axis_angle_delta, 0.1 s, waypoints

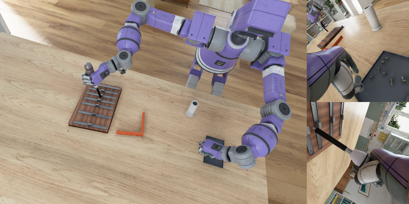R 473 -658 174, 6 -96 -29, 99 8 -8, 0, tips 36 63 103, 20 36 70, 6 35 69, -9 32 64. L 580 4 23, -2 -5 -100, 43 90 -5, 1, tips 17 -35 107, 18 -59 108, 6 -43 74, -10 -40 66. Base. Camera 1021 -255 902, -59 -5 -81, -26 96 13

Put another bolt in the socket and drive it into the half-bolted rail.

right position: -1.7 -5.8 -0.3; rotation: -0.72 0.08 -0.69 13.8; thumb: -0.2 0.1 0.0; index: 0.1 1.0 -1.2; middle: -0.1 0.8 -1.0; ring: -0.1 1.0 -1.1
left position: 0.0 0.0 0.0; rotation: 0.00 0.98 0.18 0.1; gripper: 0.0; thumb: 0.0 0.0 0.0; index: 0.0 0.0 0.0; middle: 0.1 -0.1 -0.1; ring: 0.0 0.0 0.0
base: 0.0 0.0 0.0
